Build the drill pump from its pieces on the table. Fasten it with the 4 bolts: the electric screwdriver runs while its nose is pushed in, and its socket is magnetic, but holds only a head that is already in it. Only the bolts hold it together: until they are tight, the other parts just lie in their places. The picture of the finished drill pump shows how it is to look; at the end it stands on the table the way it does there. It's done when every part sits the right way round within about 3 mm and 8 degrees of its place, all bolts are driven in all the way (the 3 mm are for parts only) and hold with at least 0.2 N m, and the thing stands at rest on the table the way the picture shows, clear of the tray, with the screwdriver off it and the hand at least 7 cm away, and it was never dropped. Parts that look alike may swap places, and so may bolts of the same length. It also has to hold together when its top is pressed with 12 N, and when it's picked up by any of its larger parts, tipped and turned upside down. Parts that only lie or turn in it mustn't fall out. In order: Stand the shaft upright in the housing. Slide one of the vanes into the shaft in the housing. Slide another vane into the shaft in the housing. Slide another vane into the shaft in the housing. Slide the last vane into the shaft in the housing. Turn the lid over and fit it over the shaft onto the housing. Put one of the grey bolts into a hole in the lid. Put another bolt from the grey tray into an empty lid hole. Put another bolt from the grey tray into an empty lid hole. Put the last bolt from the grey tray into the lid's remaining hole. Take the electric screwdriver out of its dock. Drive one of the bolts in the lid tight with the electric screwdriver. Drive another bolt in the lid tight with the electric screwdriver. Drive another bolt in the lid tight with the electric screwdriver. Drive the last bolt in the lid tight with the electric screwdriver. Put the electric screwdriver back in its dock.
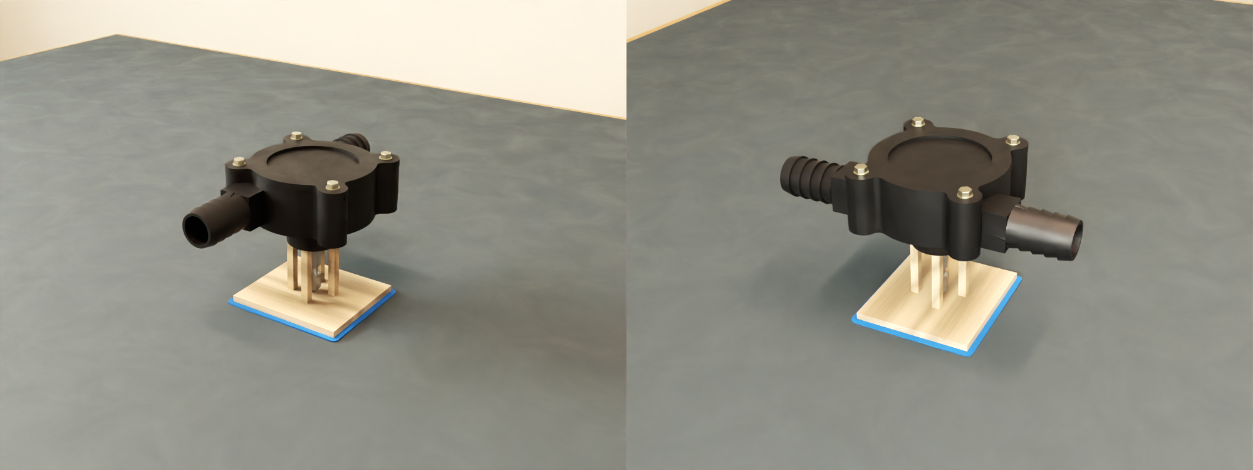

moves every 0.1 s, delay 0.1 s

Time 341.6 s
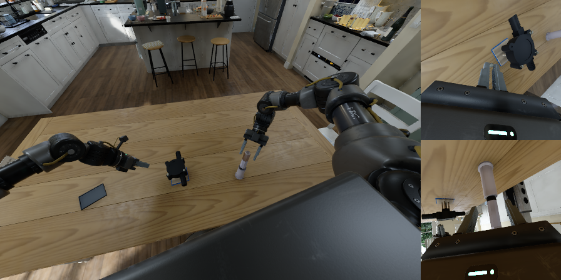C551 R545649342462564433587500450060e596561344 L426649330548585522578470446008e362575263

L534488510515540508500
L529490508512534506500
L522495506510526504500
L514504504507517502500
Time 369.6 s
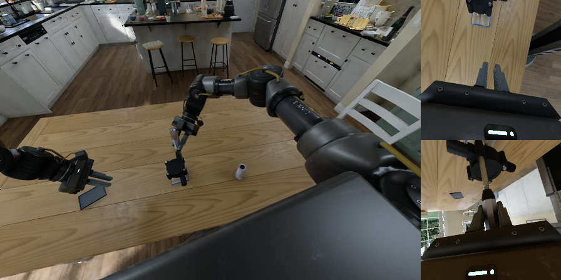C551 R461626339459563435585500447028e542558350 L402631301548587510521500402014e347556238

R501488499
R500483499
R499484496
R496488491
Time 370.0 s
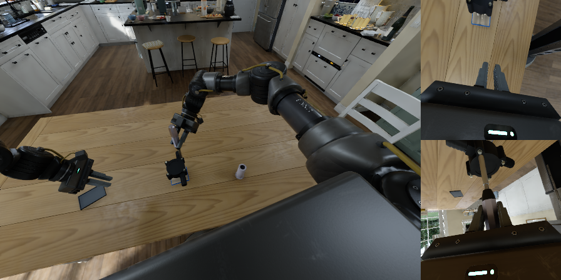C551 R461622339459564435584499446028e543556350 L402631301548587510521500402014e347556237

R490492483
R484495475
R479496466
R478496463499501500500
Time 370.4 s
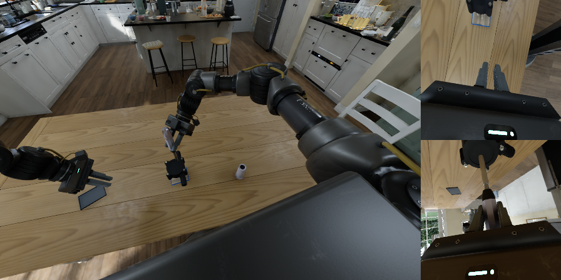C551 R456619331459564435584499447028e543556350 L402631301548587510521500402014e347556237

R480496466
R485497474
R490500483500500501500
R495502491
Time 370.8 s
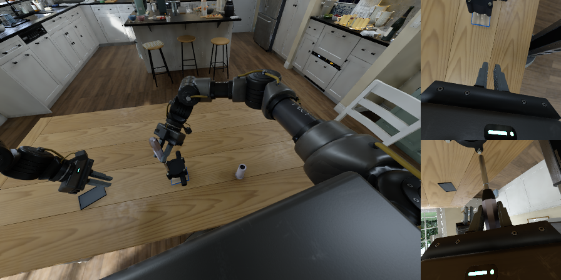C551 R449618318459563435584499446028e540560350 L402631301548587510521500402014e347556238

R498504496
R500505499
hold
hold
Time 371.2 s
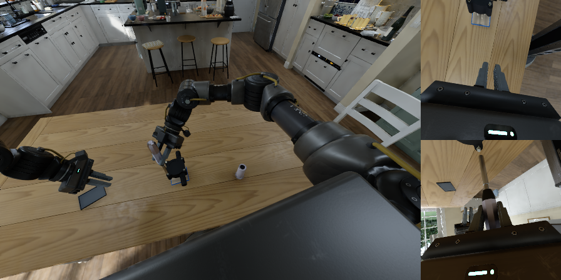C551 R448620317458563435584499446028e539562349 L402631301548587510521500402014e347556237

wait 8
R500500500
R501502500
R501505501
R501506501
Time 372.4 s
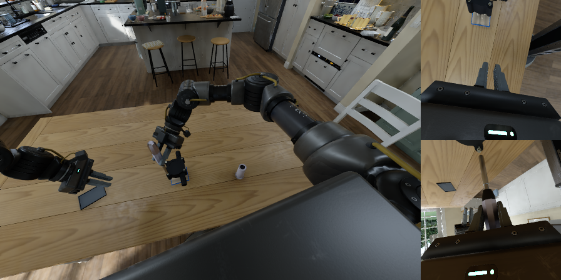C551 R448620317458563435584499446028e539562349 L402632301548587510521500402014e347556237

R500506500500499501500
R500505500
R500505500
R500506500
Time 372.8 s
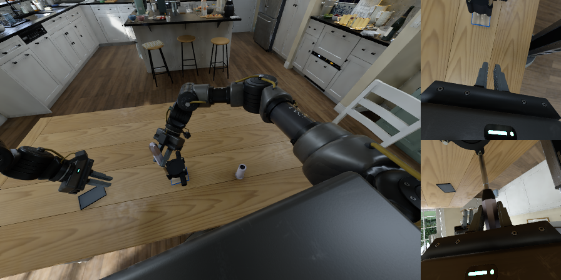C551 R448623317459563434585500447028e538564349 L402632301548587510521500402014e347556237

R500506500
R501507499
R500506500
R500505500
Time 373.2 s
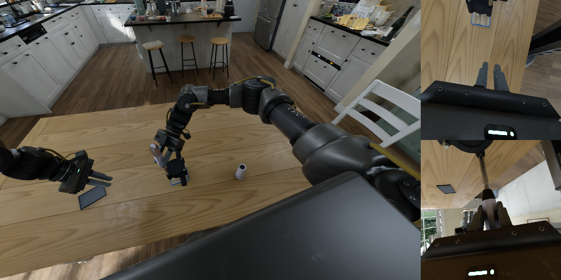C551 R448625317459563434585500447028e538565349 L402631301548587510521500402014e347556238

R500504500
hold
R500505500
hold
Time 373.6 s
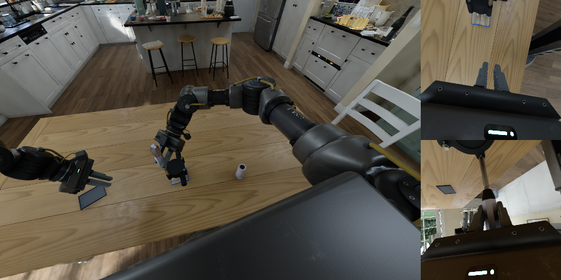C551 R448625317459563434585500447028e538565349 L402632301548587510521500402014e347556238

hold
hold
hold
hold
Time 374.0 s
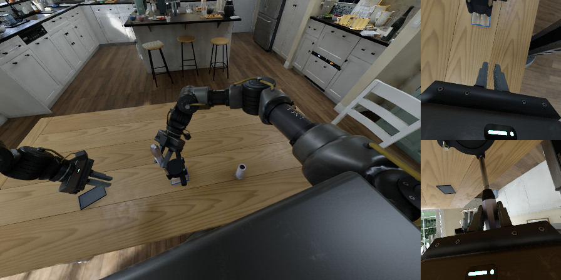C551 R448626317459563434585500447028e538565349 L402631301548587510521500402014e347556238

hold
hold
hold
R500504500e499522495
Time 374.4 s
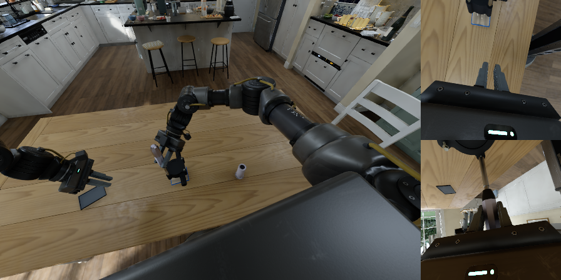C551 R448626317459563434585500447028e538565349 L402631301548587510521500402014e347556238

R500504499501501500500
R500505500
R500505500500501500500
hold
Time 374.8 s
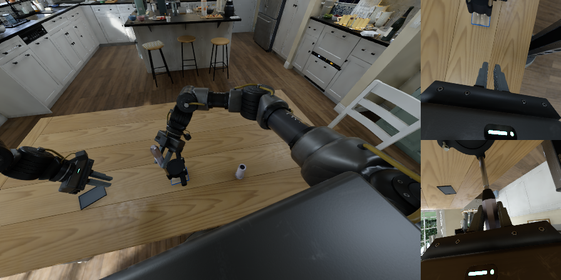C551 R448626317458563435584500446028e538571348 L402632301548587510521500402014e347556238

hold
R500505500
R500505500
hold
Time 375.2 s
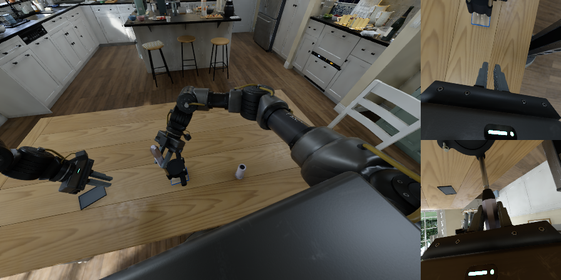C551 R448626317458563435584500446028e537571348 L402632301548587510521500402014e347556238

R500505500
hold
R500505500
hold
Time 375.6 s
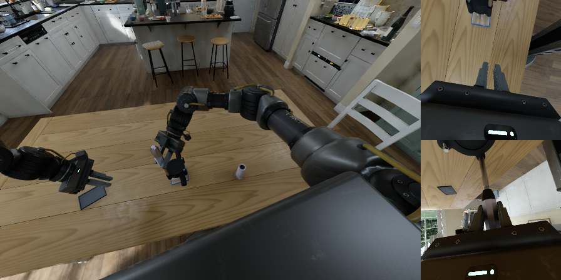C551 R448626317458563435584500446028e537571347 L402632301548587510521500402014e347556238

R500505500
hold
R500505500
hold
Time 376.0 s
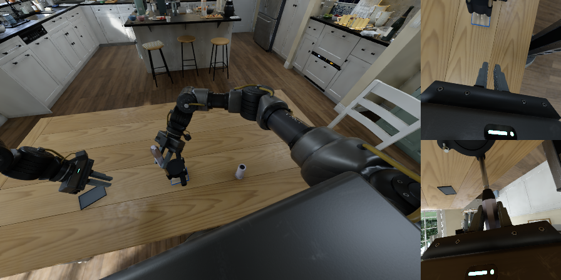C551 R448627317458563435584500446028e537571347 L402632301548587510521500402014e347556238

R500506500
hold
R500505500
hold
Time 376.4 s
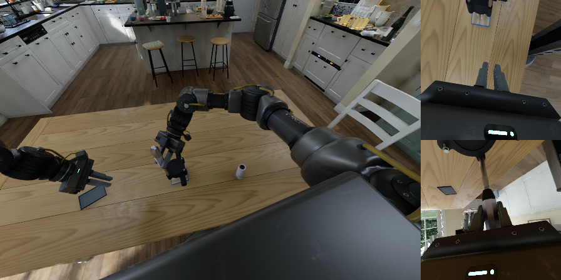C551 R448627317458563435584500446028e537571347 L402632301548587510521500402014e347556238

R500505500
hold
R500505500
hold
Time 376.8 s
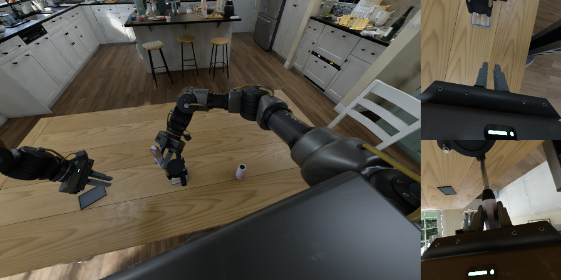C551 R448627317458563435584500446028e537571347 L402632301548587510521500402014e347556238

hold
hold
hold
hold
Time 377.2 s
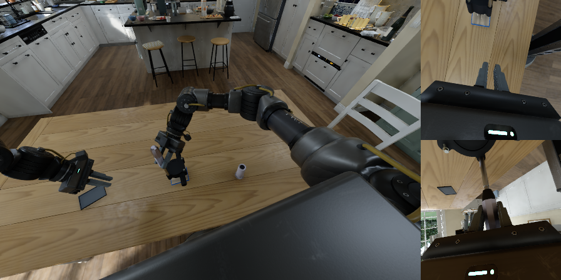C551 R448627317458563435584500446028e537571347 L402632301548587510521500402014e347556238

hold
hold
R500504500
R500502500
R500498500
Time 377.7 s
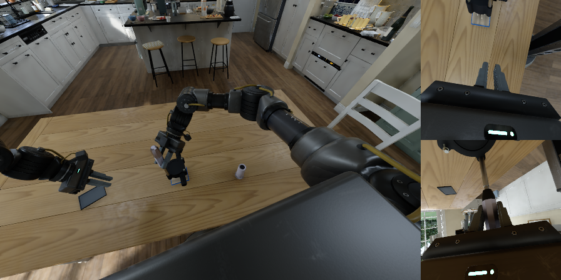C551 R448627317458563435584500446028e537571347 L402632301548587510521500402014e347556238

R500493500
R500489500
R500483500
R498482506
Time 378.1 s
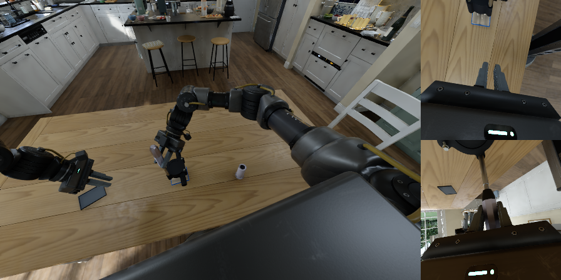C551 R448625317458564435584500446028e538570347 L402632301548587510521500402014e347556237

R496486514
R491490526
R488493537
R489496534500499500500
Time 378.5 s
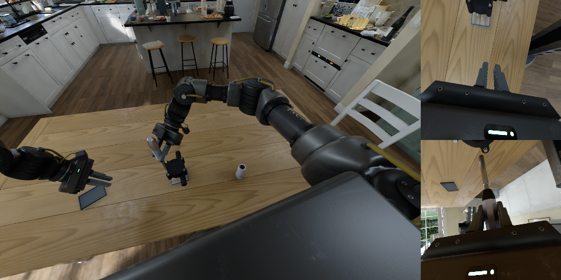C551 R446619322458563435584500446028e535565348 L402631301548587510521500402014e347556238

R493499523
R497503510
R499505504
R501504501
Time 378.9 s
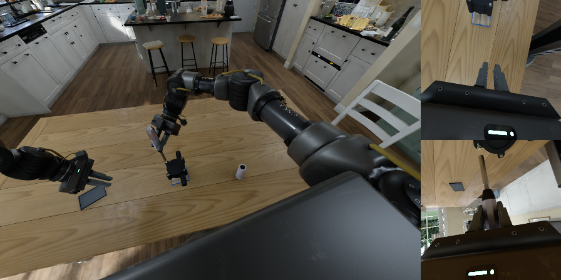C551 R443619332459563435585500447028e526559345 L402632301548587510521500402014e347556237

R501502500
hold
hold
hold
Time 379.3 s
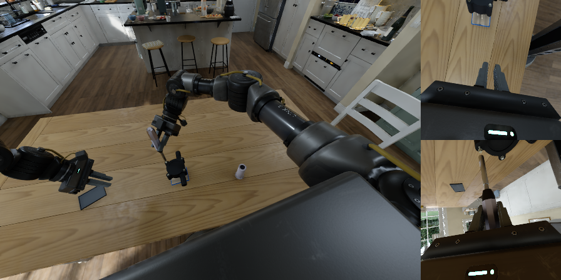C551 R443620333459563435584500446028e525559345 L402632301548587510521500402014e347556237

hold
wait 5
R500500499
R500503499
R501505499
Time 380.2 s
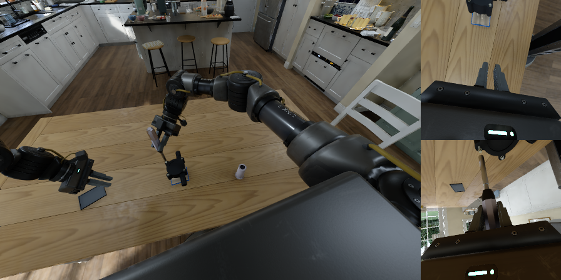C551 R442620333459564435584500446028e525559345 L402632301548587510521500402014e347556237

R501506499
R501505500
R500505500
R500505500
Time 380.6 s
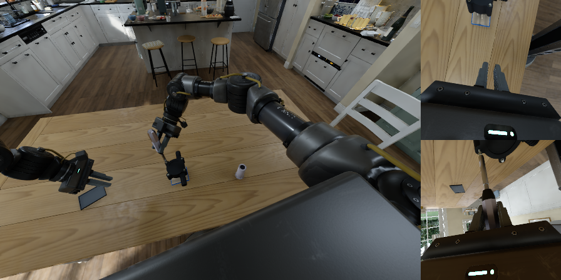C551 R443623332459563435584500446028e525561345 L402632301548587510521500402014e347556237

R500506500
R500506500
R500506499
R500505499499500501500
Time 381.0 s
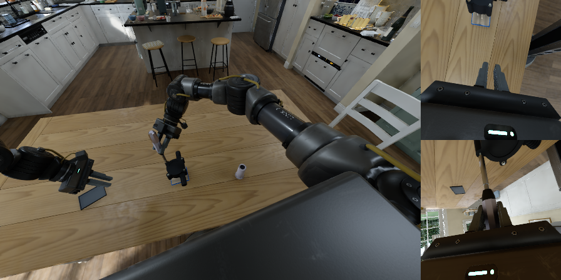C551 R443625333459564435584500446028e524562345 L402632301548587510521500402014e347556238

hold
hold
R500504498
R500505498
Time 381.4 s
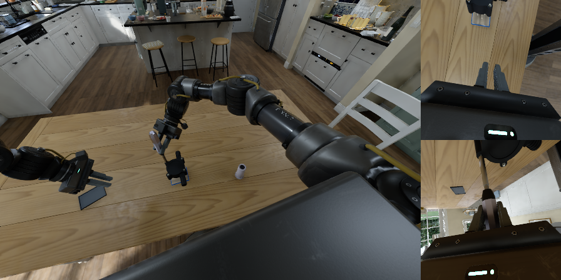C551 R443625333458563435584500446028e524562345 L402632301548587510521500402014e347556238

hold
hold
R499504498
R499505498
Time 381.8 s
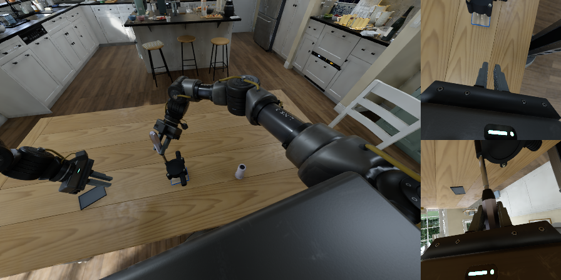C551 R443626333458563435584501446028e524563345 L402632301548587510521500402014e347556238

hold
hold
hold
hold
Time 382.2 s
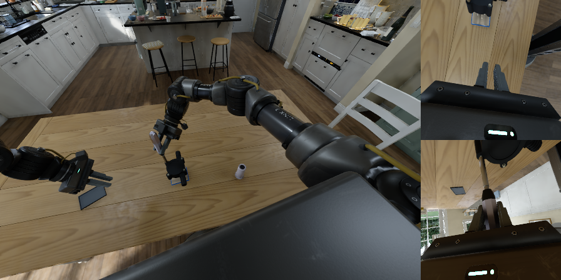C551 R443626333458564435584500446028e524563345 L402632301548587510521500402014e347556238

hold
hold
R499504499498500500500
R499505499
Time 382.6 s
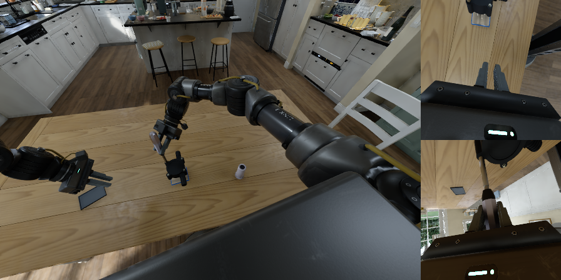C551 R443626333458564435584500446028e524563344 L402632301548587510521500402014e347556238

hold
hold
hold
hold
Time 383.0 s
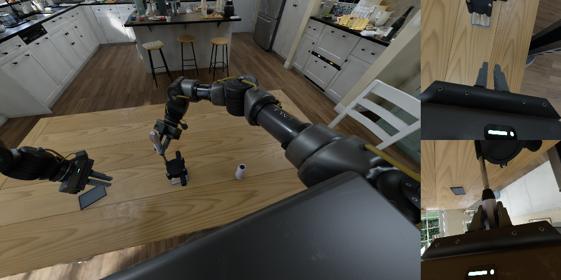C551 R442626333459563435584500446028e523563344 L402632301548587510521500402014e347556238

R500505498
hold
hold
R499505498
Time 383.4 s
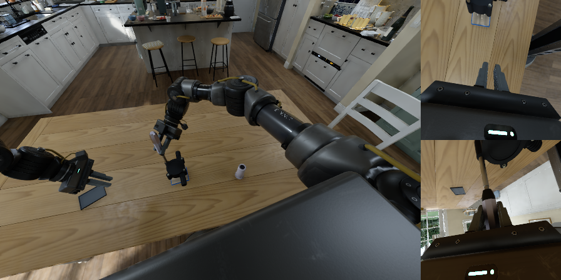C551 R443626333458563435584500446028e523563344 L402632301548587510521500402014e347556238

hold
hold
hold
hold
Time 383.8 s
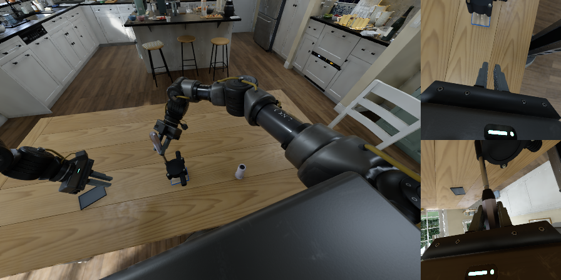C551 R442627333459563434584500446028e523563344 L402632301548587510521500402014e347556238

R500505498
hold
hold
hold
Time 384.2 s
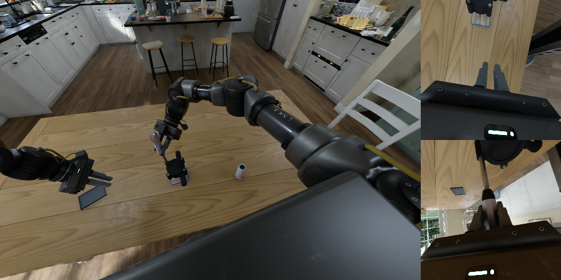C551 R442627333458563435584500446028e523563344 L402632301548587510521500402014e347556238

R499505498
hold
hold
hold
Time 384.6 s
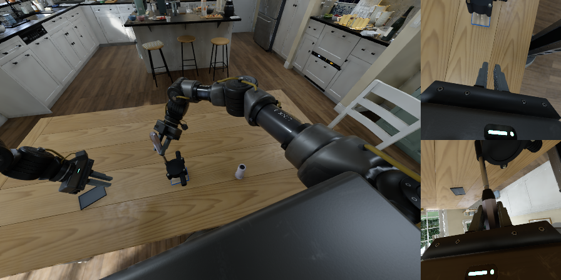C551 R442627333459563434584500446028e523563344 L402632301548587510521500402014e347556238

hold
hold
hold
hold
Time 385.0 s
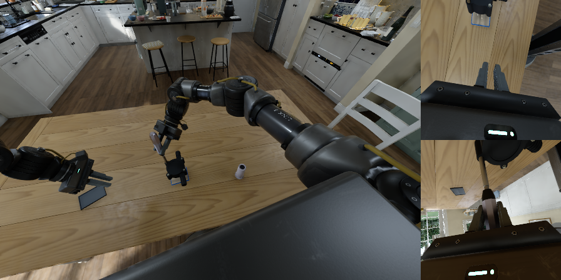C551 R442627333459563435584500446028e523563344 L402632301548587510521500402014e347556238

hold
hold
Re496512496
R499503498
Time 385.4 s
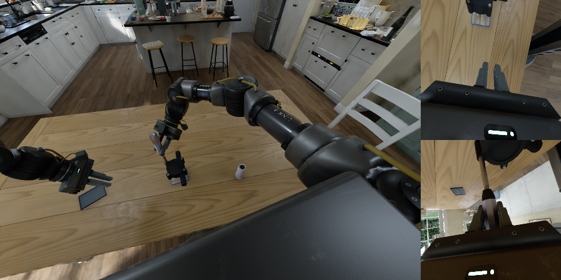C551 R442627333459563435584500446028e523563344 L402632301548587510521500402014e347556238

R499501498
R499497498
R500492498
R500488498
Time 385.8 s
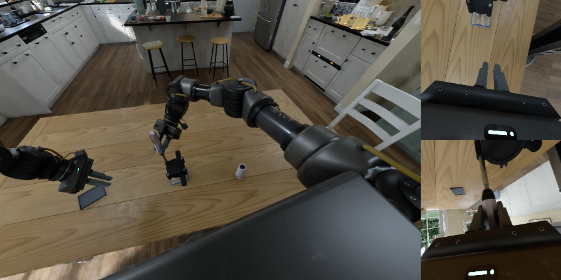C551 R442626333459563435584499446028e522564343 L402631301548587510521500402014e347556237

R500483498
R504484497
R509488496
R518492492
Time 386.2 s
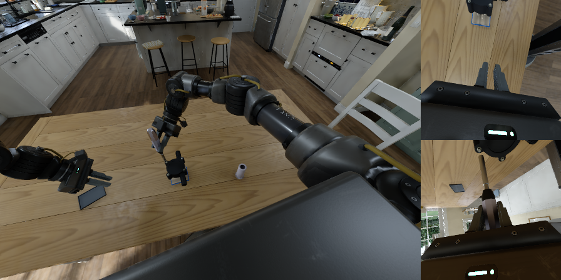C551 R443620332458563434584499446028e525562345 L402631301548587510521500402014e347556237

R527495489e540509511
R536496484e551509511
R541496481
R537495483
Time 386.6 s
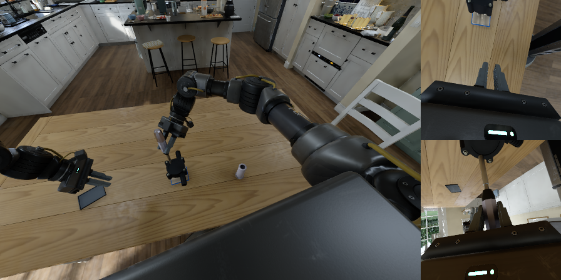C551 R455618327458563434584500446028e545566349 L402631301548587510521500402014e347556237

R530497486
R519499491
R511502495
R504504498
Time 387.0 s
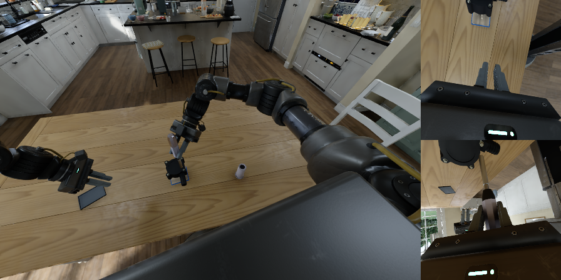C551 R465617323458563434584500446028e554569350 L402631301548587510521500402014e347556237

R501505500
hold
hold
hold
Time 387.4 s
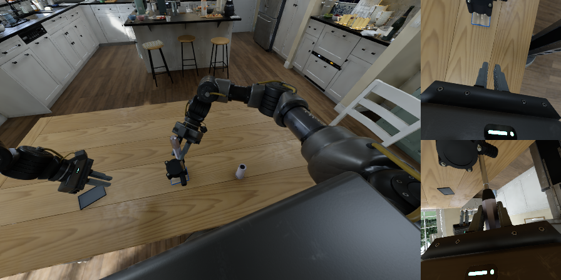C551 R466619322458562434584499446028e555570350 L402631301548587510521500402014e347556237

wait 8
R501501500
R502503501501500501500
R502505501
R502506501
R501506500
